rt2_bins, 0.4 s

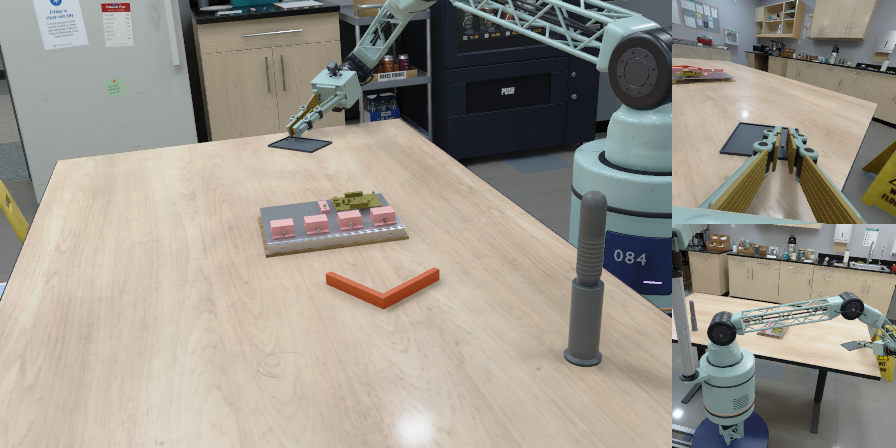R -233 -914 37, 92 -19 -34, -20 -98 0, 11. Base. Camera 1488 57 550, -83 -42 -38, -43 90 -6

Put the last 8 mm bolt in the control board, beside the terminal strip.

0 128 128 121 126 129 128 239 128 128 128
